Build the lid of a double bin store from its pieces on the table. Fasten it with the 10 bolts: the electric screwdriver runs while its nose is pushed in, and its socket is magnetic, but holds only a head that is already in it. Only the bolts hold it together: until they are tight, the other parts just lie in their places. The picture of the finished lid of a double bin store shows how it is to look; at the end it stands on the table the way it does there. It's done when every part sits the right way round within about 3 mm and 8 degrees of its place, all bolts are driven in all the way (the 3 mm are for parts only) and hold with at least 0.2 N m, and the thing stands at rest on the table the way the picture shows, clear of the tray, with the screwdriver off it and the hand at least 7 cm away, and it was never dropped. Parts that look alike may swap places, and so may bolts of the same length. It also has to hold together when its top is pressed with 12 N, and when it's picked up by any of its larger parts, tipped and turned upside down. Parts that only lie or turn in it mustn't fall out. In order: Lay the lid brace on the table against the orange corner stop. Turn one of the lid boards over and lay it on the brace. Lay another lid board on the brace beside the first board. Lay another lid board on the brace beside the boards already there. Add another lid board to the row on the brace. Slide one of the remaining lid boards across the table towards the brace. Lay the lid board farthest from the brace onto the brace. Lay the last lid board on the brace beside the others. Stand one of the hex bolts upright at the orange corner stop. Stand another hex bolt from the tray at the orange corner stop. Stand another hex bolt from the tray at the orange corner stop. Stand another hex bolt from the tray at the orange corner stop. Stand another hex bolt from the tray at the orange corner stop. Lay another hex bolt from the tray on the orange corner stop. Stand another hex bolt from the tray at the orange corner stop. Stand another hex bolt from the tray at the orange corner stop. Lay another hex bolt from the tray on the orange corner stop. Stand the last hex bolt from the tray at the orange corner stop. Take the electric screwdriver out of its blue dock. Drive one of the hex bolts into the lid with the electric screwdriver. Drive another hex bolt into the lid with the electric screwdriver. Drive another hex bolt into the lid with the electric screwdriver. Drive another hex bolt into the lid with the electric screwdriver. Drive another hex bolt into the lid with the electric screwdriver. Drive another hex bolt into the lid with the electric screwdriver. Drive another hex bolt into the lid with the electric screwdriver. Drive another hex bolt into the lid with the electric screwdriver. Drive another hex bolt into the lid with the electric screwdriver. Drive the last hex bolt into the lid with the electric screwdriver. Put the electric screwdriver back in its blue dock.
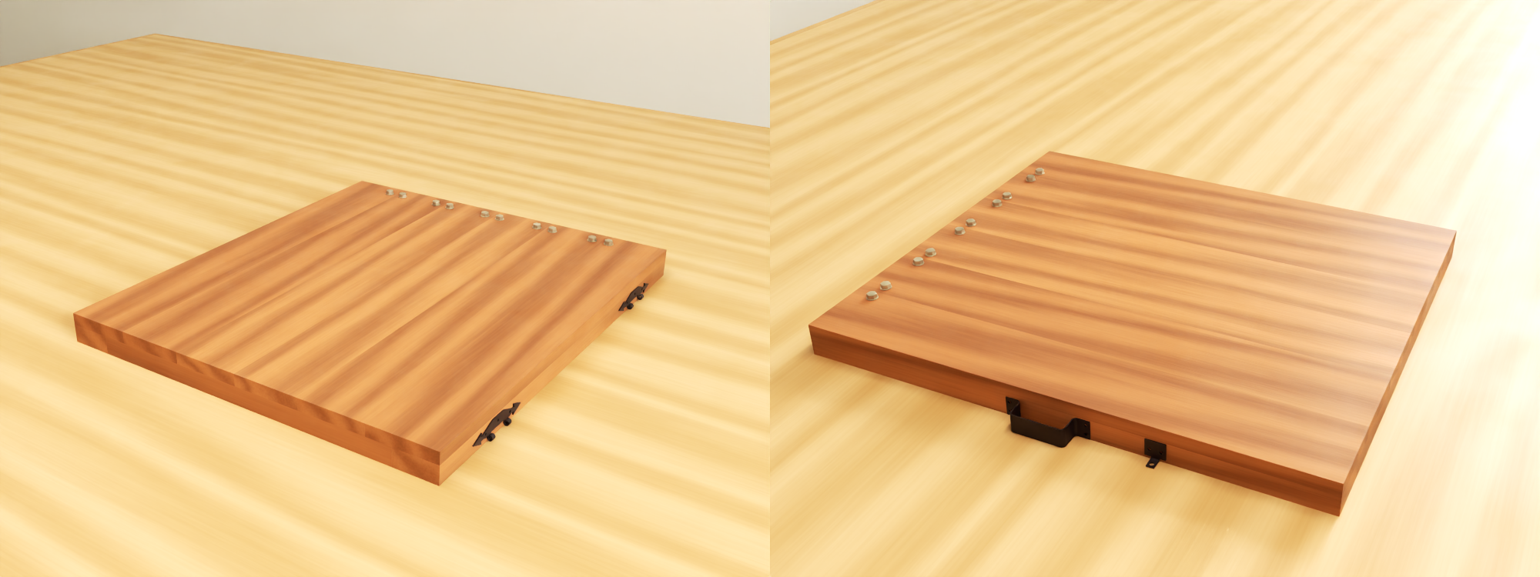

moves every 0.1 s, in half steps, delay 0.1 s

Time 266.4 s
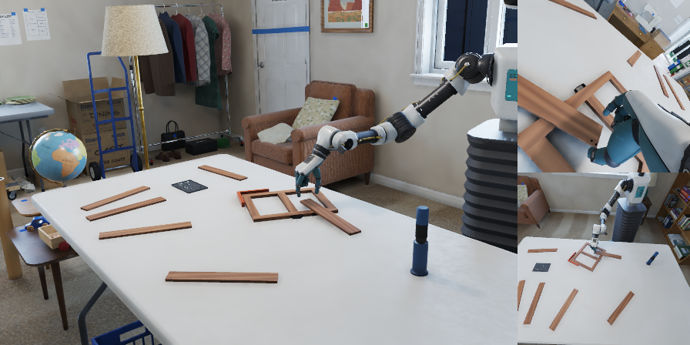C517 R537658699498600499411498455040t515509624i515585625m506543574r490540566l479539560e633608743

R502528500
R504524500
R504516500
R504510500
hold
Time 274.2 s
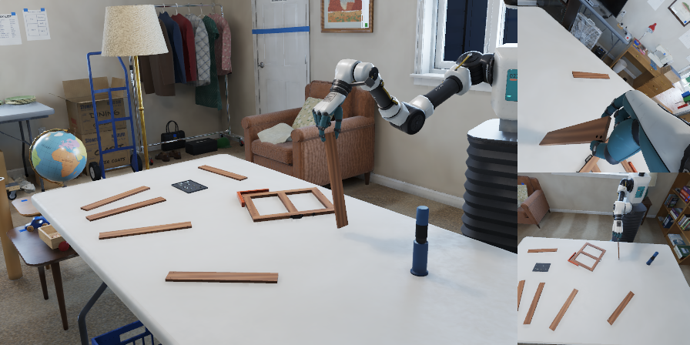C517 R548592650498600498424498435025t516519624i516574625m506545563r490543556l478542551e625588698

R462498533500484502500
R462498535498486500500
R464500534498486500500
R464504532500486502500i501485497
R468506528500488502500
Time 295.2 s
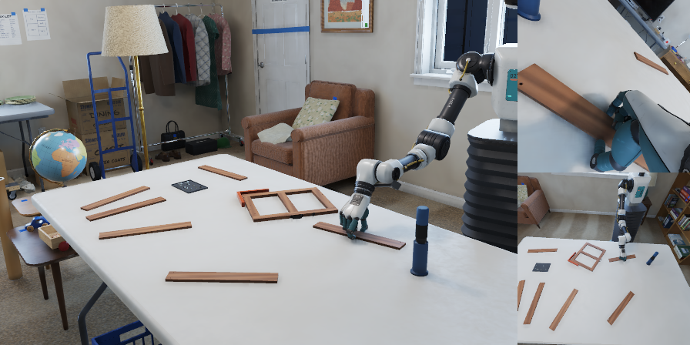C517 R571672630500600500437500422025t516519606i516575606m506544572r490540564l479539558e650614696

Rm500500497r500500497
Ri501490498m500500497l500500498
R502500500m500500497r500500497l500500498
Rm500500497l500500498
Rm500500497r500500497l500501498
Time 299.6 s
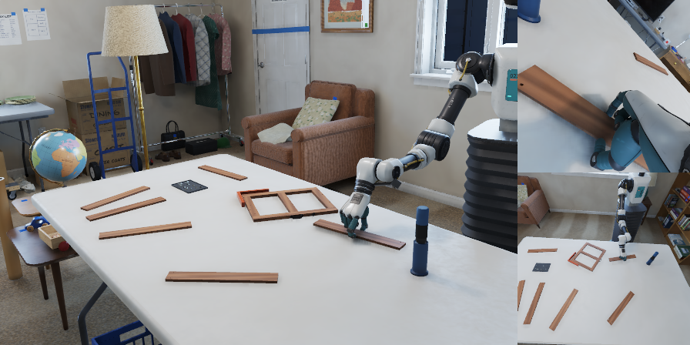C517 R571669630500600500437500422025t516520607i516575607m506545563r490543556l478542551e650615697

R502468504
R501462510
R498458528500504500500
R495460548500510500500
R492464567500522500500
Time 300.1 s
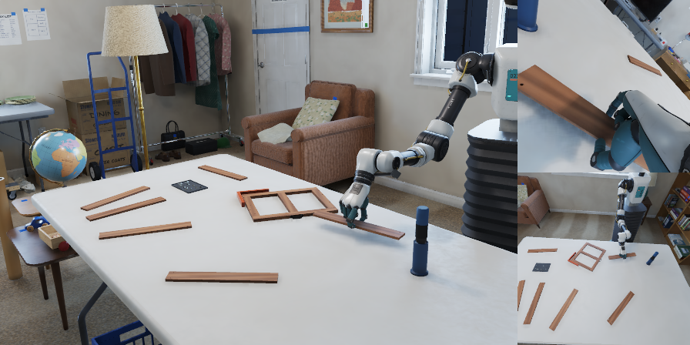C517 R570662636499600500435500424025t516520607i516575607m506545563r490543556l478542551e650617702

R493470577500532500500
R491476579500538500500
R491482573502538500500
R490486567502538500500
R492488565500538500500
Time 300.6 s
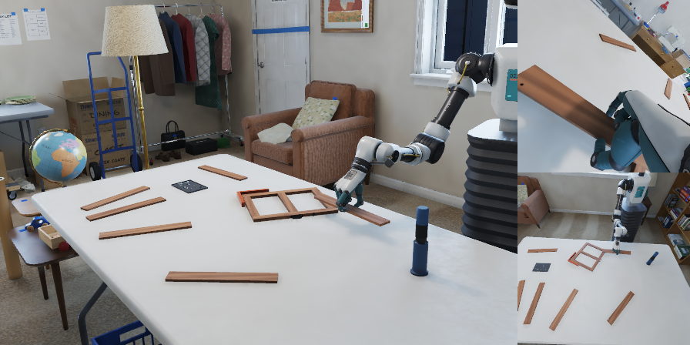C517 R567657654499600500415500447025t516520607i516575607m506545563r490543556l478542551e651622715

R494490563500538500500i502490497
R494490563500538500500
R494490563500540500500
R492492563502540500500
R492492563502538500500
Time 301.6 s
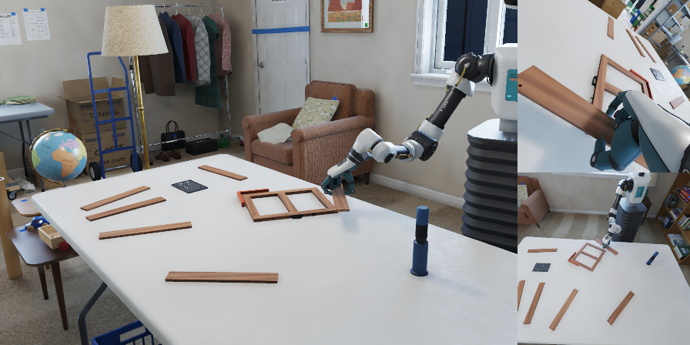C517 R563655685500600500401500513025t516520606i517575607m506545563r490543556l478542551e650623731

R494496559500538500500
R492496557500538500500
R492496559502540500500
R494498559502540500500
R494496561502540500500
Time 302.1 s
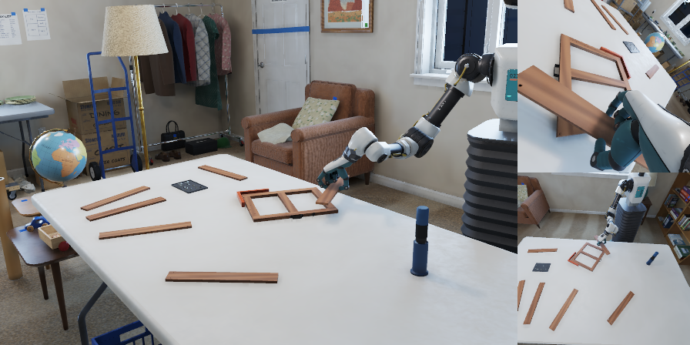C517 R560655700500600500411500546025t516520606i517575607m506545563r490543556l478542551e647621737

R494496561500538500500
R494496561500538500500
R494496559500538500500
R494498559500538500500
R494498561502538500500
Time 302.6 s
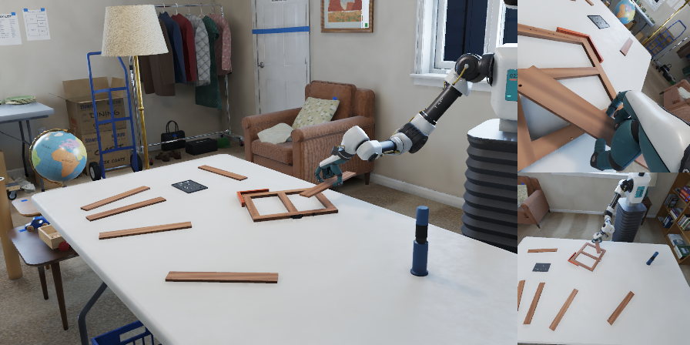C517 R558655715500600500431500572025t516520606i517575607m506545563r490543556l478542551e643617742

R494500561502540500500
R494498561500538500500
R494500561500536500500t502510498
R492498559500534500500
R493498551500532500500
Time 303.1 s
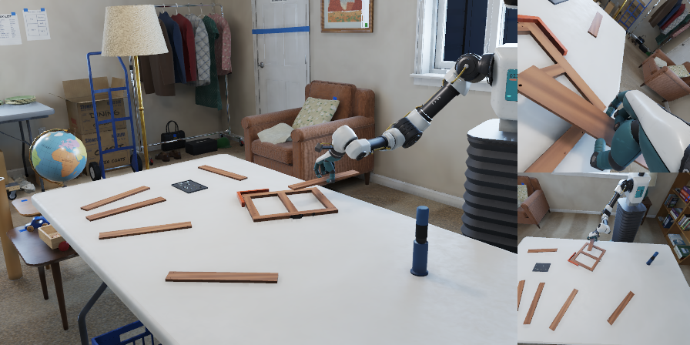C517 R556656730500600500458500591025t517520607i517574607m506545563r490543556l478542551e638612746

R493496547500528500500
R495496542502524500500
R495496540502522500500t500510497
R496498536500518500500
R498498532500514500500
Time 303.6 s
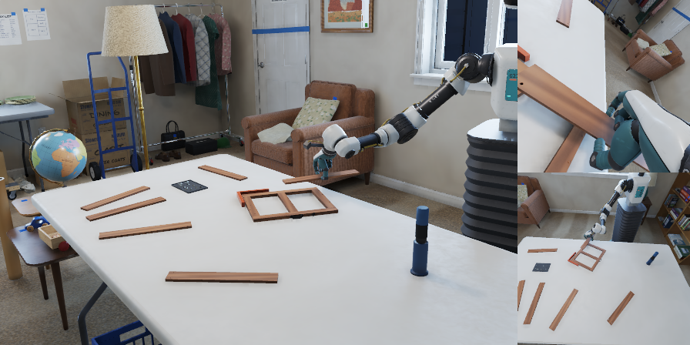C517 R553657741500600500478500597025t517520607i517574607m506545563r490543556l478542551e635609747

R500496526500508500500
R501498520500504500500
R503496512
R502496506
hold
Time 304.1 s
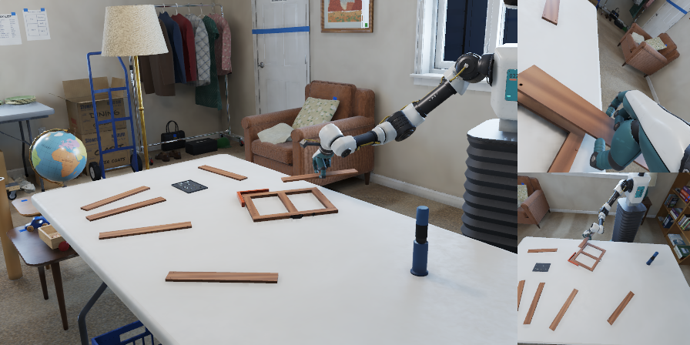C517 R553657746500600500482500598025t517520607i517574607m506545563r490543556l478542551e634607749

hold
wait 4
B505496500
B514487501
B525476501
B534467501
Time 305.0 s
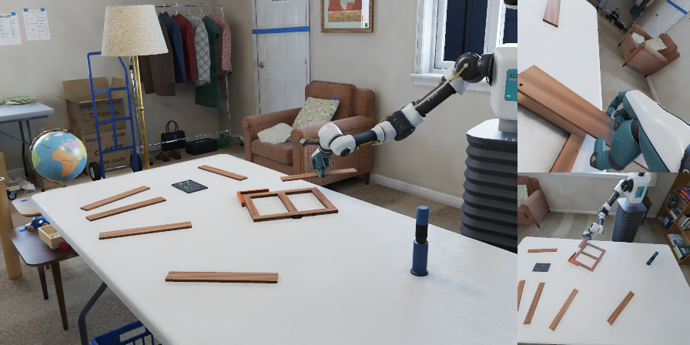C517 R549656745500600500481500598025t517520607i517574607m506545563r490543556l478542551e627607748

B540461501
B541460502
B539463502
B534468501
B525476501
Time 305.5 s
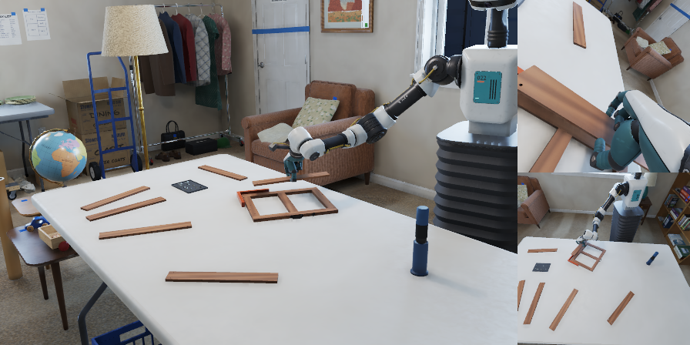C517 R518658740501600500481500598025t517520607i517574607m506545563r490543556l478542551e599607744

B514486501
hold
hold
hold
hold
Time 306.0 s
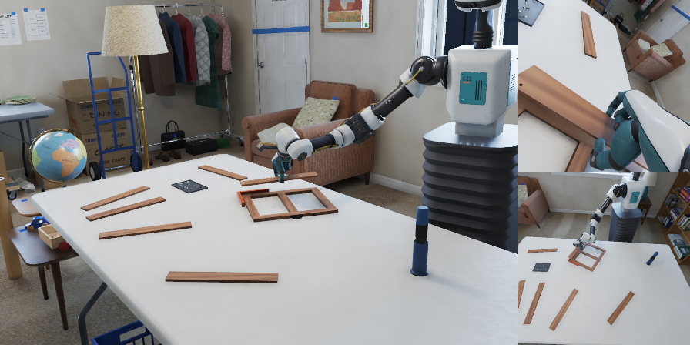C517 R513656739500600500481500598025t517520607i517574607m506545563r490543556l478542551e594607744

hold
hold
hold
hold
hold
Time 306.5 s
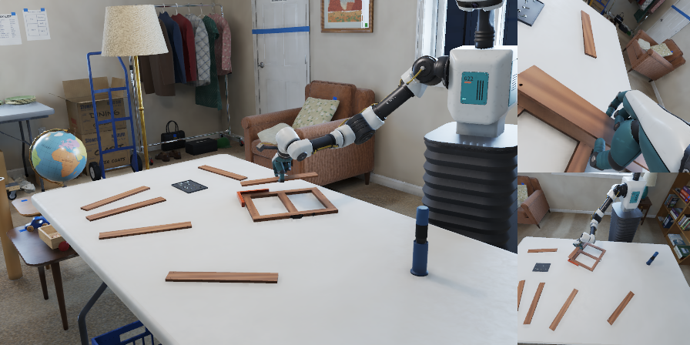C517 R512657739501600500481500598025t517520607i517574607m506545563r490543556l478542551e593607743

hold
hold
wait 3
R504500500
R504510502
R504518502
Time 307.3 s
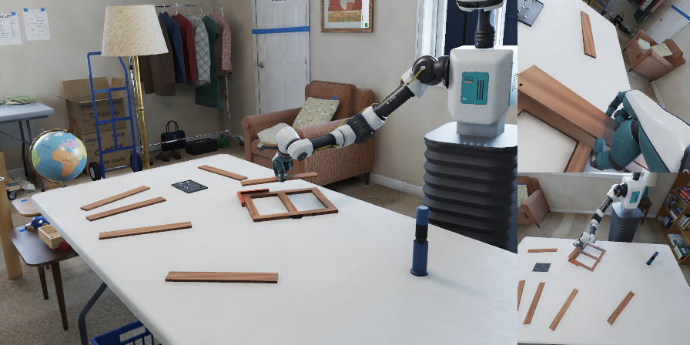C517 R512657739500600500481500598025t517520607i517574607m506545563r490543556l478542551e594608743

R502520502500500502500
R502516500
R502512498
R502506498
hold
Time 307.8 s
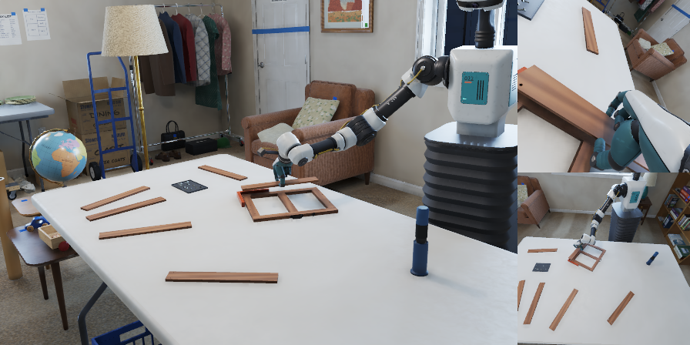C517 R512663739500600500481500598025t517520607i517574607m506545563r490543556l478542551e595609741

hold
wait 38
R504498498
R505504488
R507510478500500502500
R506516474
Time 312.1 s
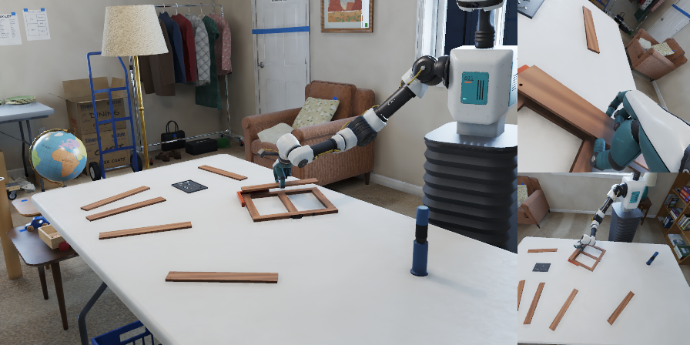C517 R512664738500600500481500598025t517520607i517574607m506545563r490543556l478542551e595610739

R507520478502500502500
R505518486
R504512494500500502500
hold
hold
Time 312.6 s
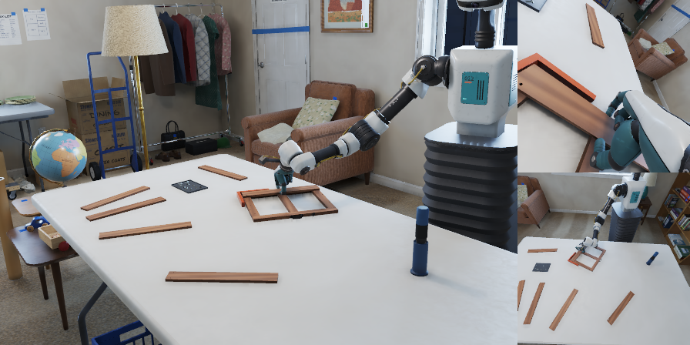C517 R513668734498600501481499598025t517520606i517575607m506545563r490543556l478542551e596612735

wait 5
Rt501508498i501492497
Rt500503499i500497499
Rt499499500i500501500
Rt498498501i500502500
R502498500
hold
hold
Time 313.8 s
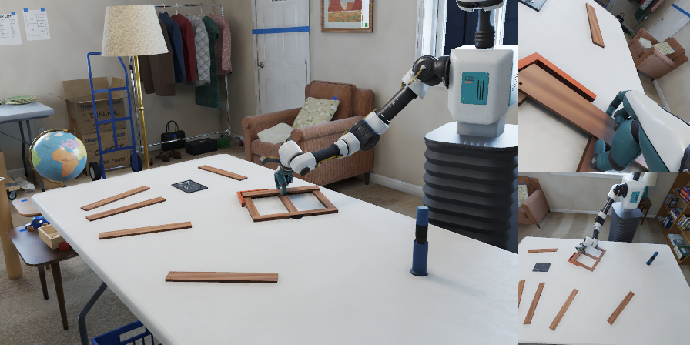C517 R513669734498600501481499598028t515518607i517577607m506545563r490543556l478542551e596612735

hold
Rt500499500
R504494500506500500500
R506492500512500501500
R506488498516500501500t502500500
R504486498518500501500
R502490502t501500500i500501500m500499502r500499502l500499501
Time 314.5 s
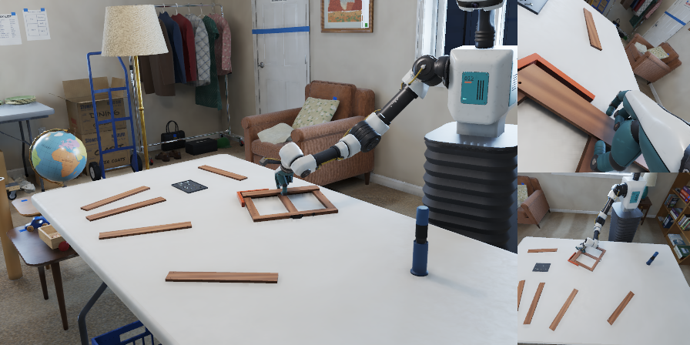C517 R513668734498600509481491598029t516517607i517577607m506545563r490543556l478542551e596613730

R502494506m500499506r500498504l501498503
R501494510i499501501m500499508r500497505l500499504
R501494508500502500500r500499506l500499505
Ri499500500m500500505r500499504l500499504
Rr500500504l501499503
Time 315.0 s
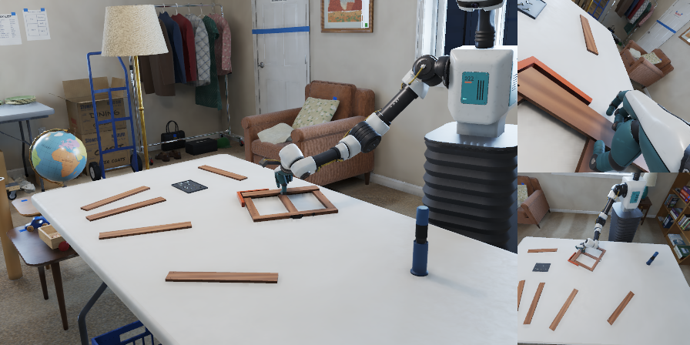C517 R513667736498599513481487597029t516517607i516578608m506543571r490540562l478540556e596612730

hold
hold
Rm500500501r500500501l500500501
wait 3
R504496498
R504494496
R505490492
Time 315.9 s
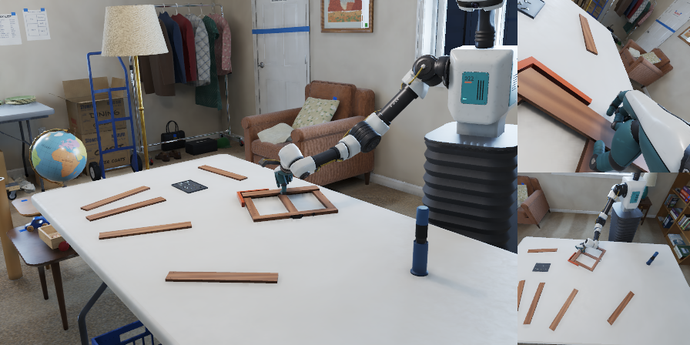C517 R513667735498599513482487597029t516517607i516578607m506543574r490540565l479539559e596613730

R503482488
R505476486l500500501
R505470486r500500501
R505466488m500500501
R503466492
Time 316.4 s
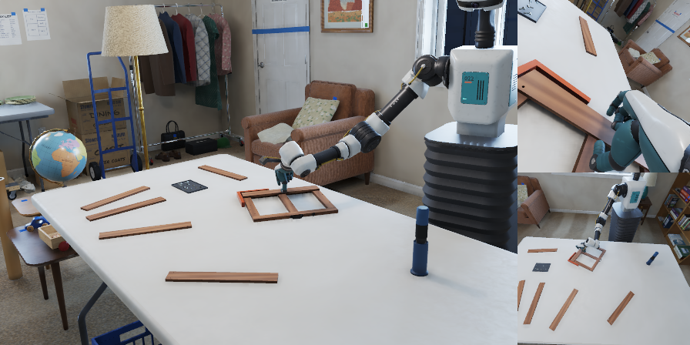C517 R514663732498599513482487597029t516517607i516578607m506543574r490540566l479539560e596612730

R502470494
R504474494
R504482496
hold
hold
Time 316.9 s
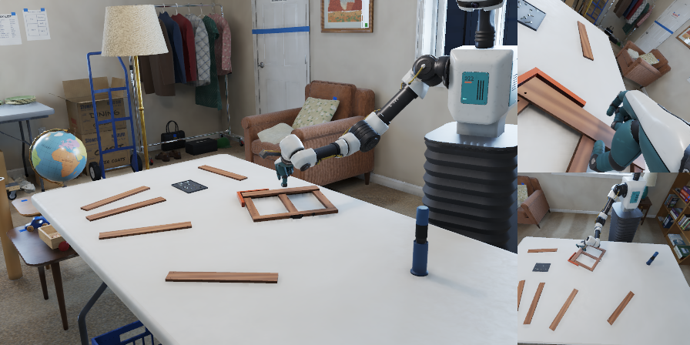C517 R514657731498599513482487597029t516517607i516578607m506543574r490540566l479539560e595612730

hold
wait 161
B499497500
B498494500
B496491500
B495488500
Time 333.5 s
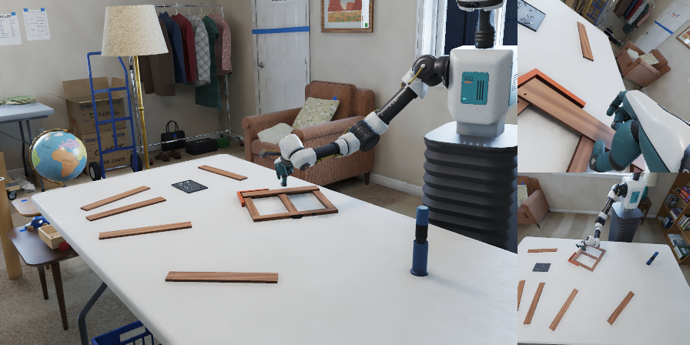C517 R513657732498599513482487597029t516517607i516578607m506543575r490540566l479539560e594612732

B494484500
B493481500
B491479500
B490476499
B489473499
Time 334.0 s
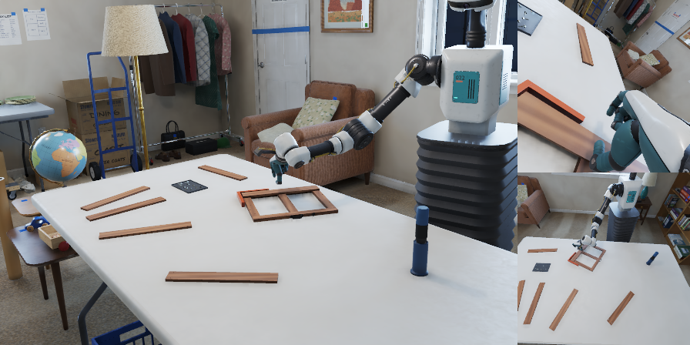C517 R508657741498599513482487597029t516517607i516578607m506543575r490540566l479539560e588612742

B488470500
B487468500
B486466499
B485464499
B485462500
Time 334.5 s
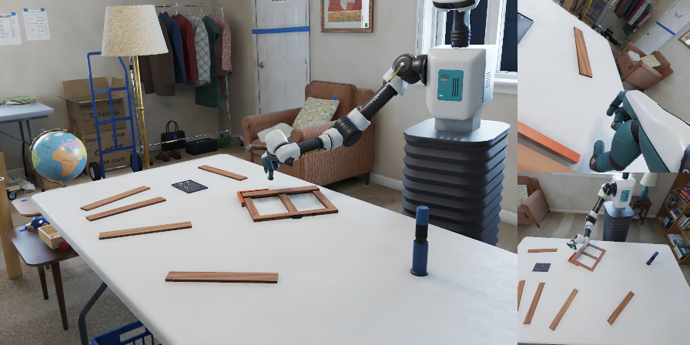C517 R499657758498599513482487598029t516517607i516578607m506543575r490540566l479539560e579612759

B484460500
B483458500
B483458499
B482457499
B482456499
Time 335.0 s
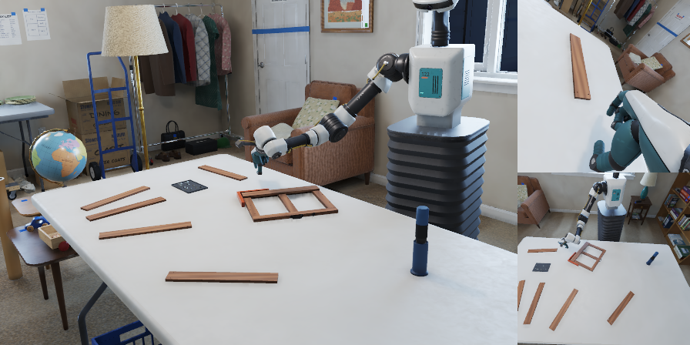C517 R488657778498599512482487598029t516517607i516578607m506543575r490540566l479539560e568612780

B482455500
B482455500
B482455500
B482455499
B482455499
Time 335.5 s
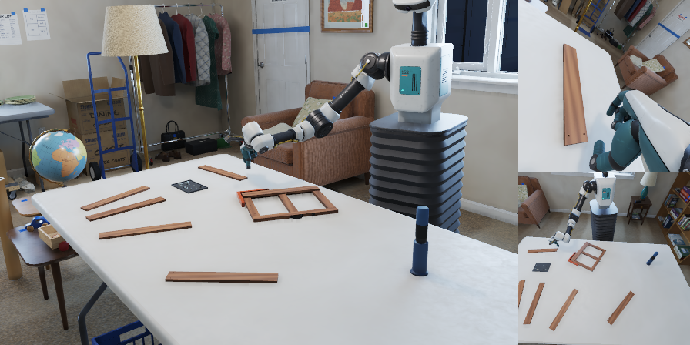C517 R475657801498599513482487598029t516517607i516578607m506543575r490540566l479539560e555612803

B482457499
B482457500
B483459500
B484460499
B485462499
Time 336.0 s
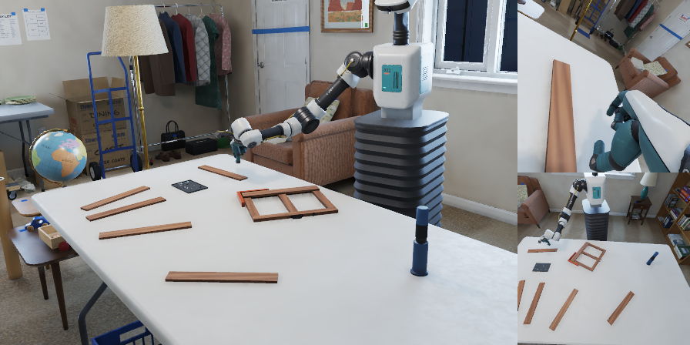C517 R464657823498599512482487598029t516517607i516578607m506543575r490540566l479539560e544612824

B485463500
B486465500
B487467499
B488470499
B489472500
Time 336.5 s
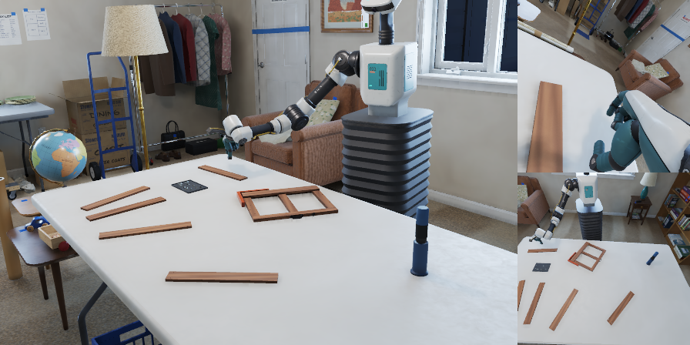C517 R453657843498599512483487598029t516517607i516578607m506543575r490540566l479539560e534612841

B490475500
B491478500
B492481500
B493484500
B494487500
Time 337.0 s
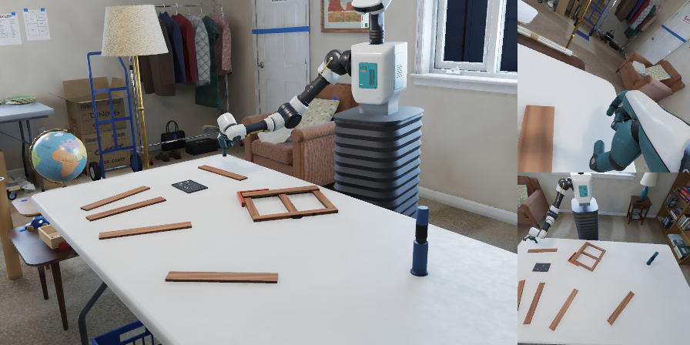C517 R448657853498599512483487598029t516517607i516578607m506543575r490540566l479539560e528612852

B496490500
B498493500
hold
hold
hold
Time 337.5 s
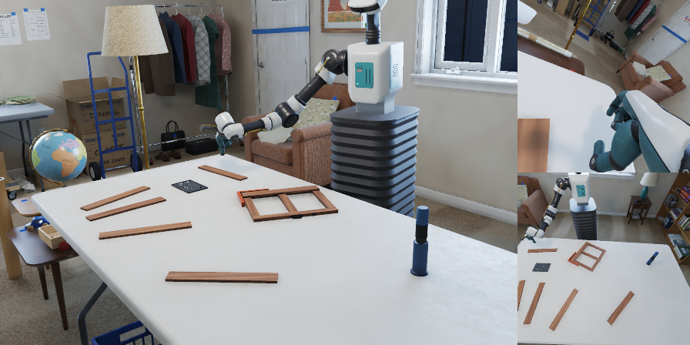C517 R445657856499599512483487598029t516517607i516578607m506543575r490540566l479539560e527612855

hold
hold
hold
hold
hold
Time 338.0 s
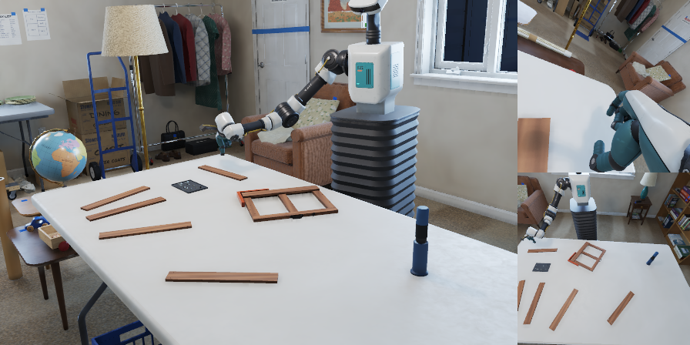C517 R446657856499599513483487598029t516517607i516578607m506543575r490540566l479539560e527612855

hold
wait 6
R504496494500496500500
R503496482500490500500
R504494472498480500500
R504494470498466500500
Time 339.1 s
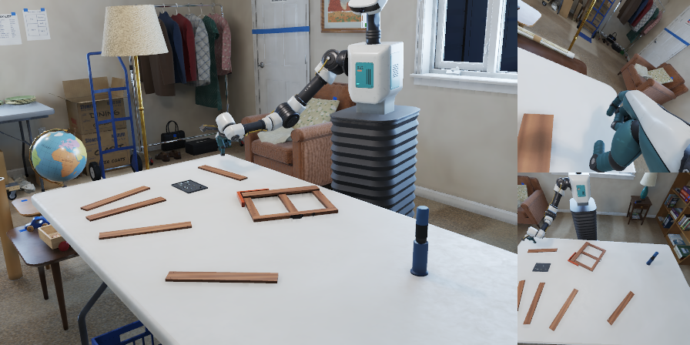C517 R446657853498599512476488596029t516517607i516578607m506543575r490540566l479539560e528613855

R506494470498454500500t499499500i500501500
R508494467498444500500
R508492463496438498500
R507494461496436498500
R505494462496436498500
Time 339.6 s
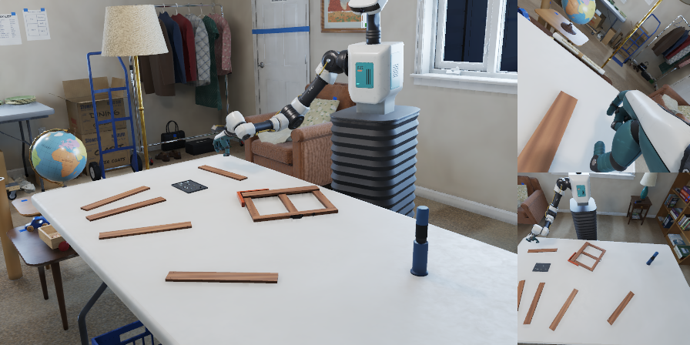C517 R447656844494600508434490575030t516516607i516578607m506543575r490540566l479539560e534616866

R505494462496434498500
R505494462496434496500
R506496464498434496500
R504496466498434496500
R504496466498434496500
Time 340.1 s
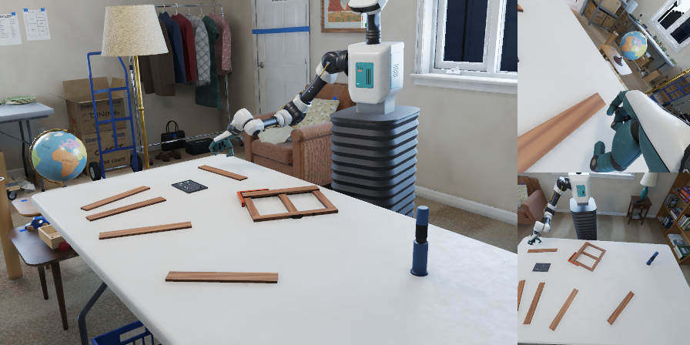C517 R447656835494600503404494527030t515516607i516578607m506543575r490540566l479539560e537613879

R504494464498436496500
R504494464498436496500
R504496464498438498500
R504498466498440498500
R502498468500444498500
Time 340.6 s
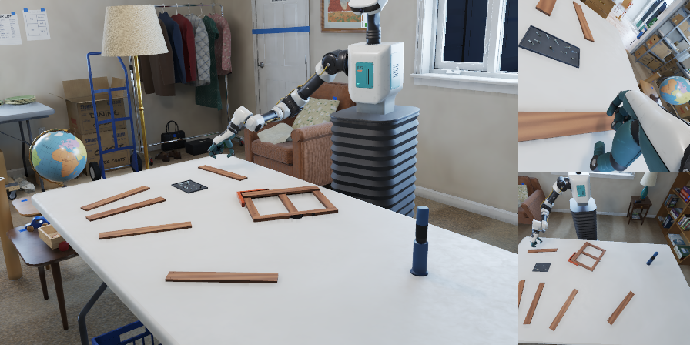C517 R448656826497600499404497472030t515516607i516578607m506543575r490540566l479539560e534606887

R500498472500450496500
R502498474500458498500
R502498476500464498500
R503498480500468498500
R503496480500474498500
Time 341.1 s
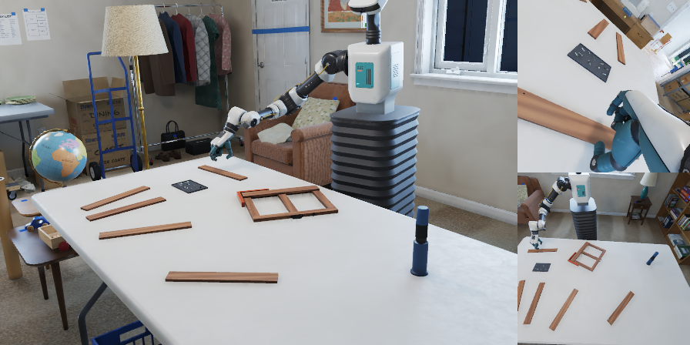C517 R449656819499600499420499440030t515516607i516578607m506543575r490540566l479539560e531604885

R503498484500480500500
R503500484500486500500
R503500490
hold
hold
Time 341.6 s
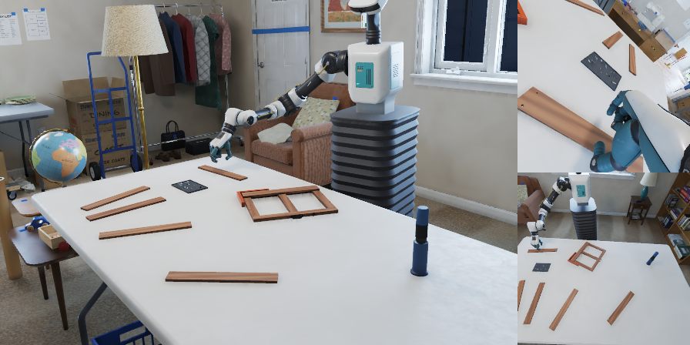C517 R449657816500600499427499432030t515516607i516578607m506543575r490540566l479539560e530605883

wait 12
R502500500
R500514502500498500500
R498530506
R500542506
R500548506
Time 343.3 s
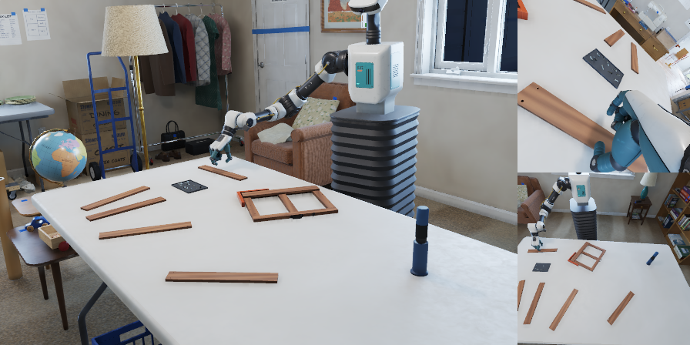C517 R448663817500600499427500431030t515516607i516578607m506543575r490540566l479539560e531607881

R502544504
R500536502
R502526500
R502516500
R502506500
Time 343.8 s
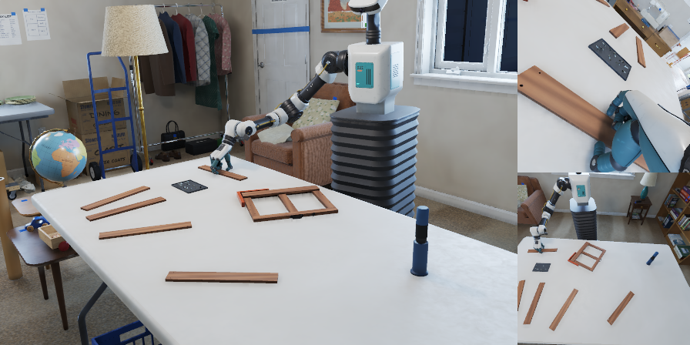C517 R448672818500600499428500431030t516516607i516578607m506543575r490540566l479539560e533611876

R502502500502500500500
hold
Rt500499500
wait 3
Rt501501500
R504500500t500505499i500496499m500500499r500500499l500500499
Rt501509498i501491498m500500497r500500497l500500497
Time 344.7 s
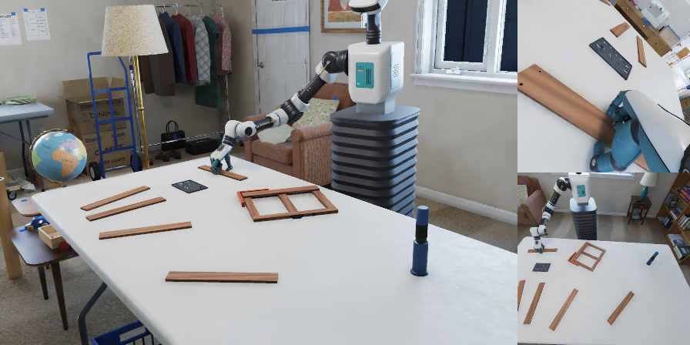C517 R448672818500600500428500431030t516516607i516578607m506543575r490540566l479539560e533612876

Rt501512498i502488497l501500497
R502498500t501510498m500500497r500500497
Rt501510498i501490498m500500497r500500497l501501498
Rm500500497l500500498
Rt501510498m500500497r500500497l500500498
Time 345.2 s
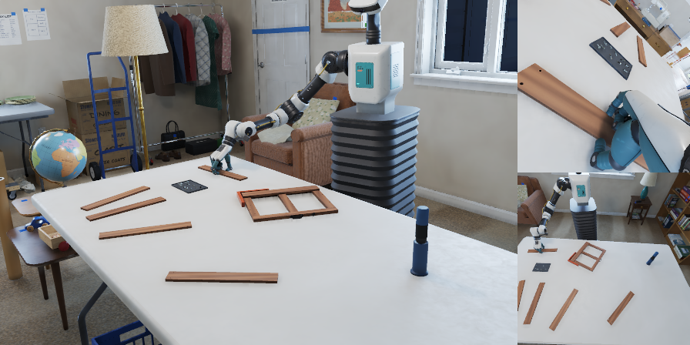C517 R448672818500600500428500431024t516520606i516575607m506543569r490540562l479540556e534612876

R502500500m500500497r500500497l500500498
Rm500500497l500501498
Rm500500497r500501497l500501498
Rm500500497l500501498
hold
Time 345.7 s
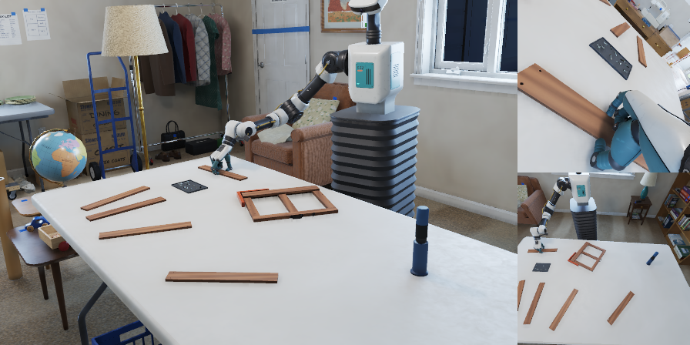C517 R448672818500600500428500431024t516520606i516575607m507544565r490541558l479541552e534612876

Rm500501498r500501499l500501499
R502498500l500501499
Rr499501499
Rm500501499r499501499
hold
Rr500501499
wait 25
R502496500
R502492500
R502488498
R502482498t500511497
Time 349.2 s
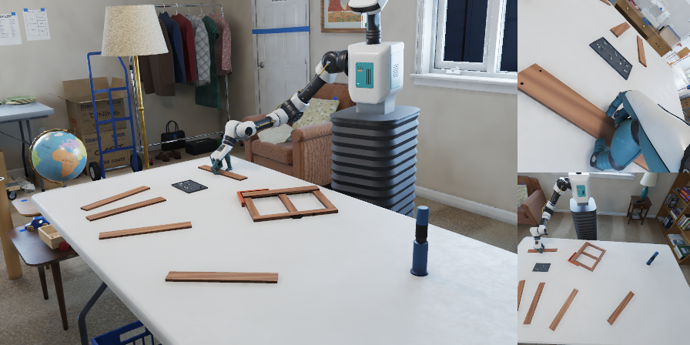C517 R448672818500600500428500431025t516520607i516575607m506545562r490543556l478542551e533611876

R502478498
R502474500
R500466502i502489497
R500458504
R501454510500510500500
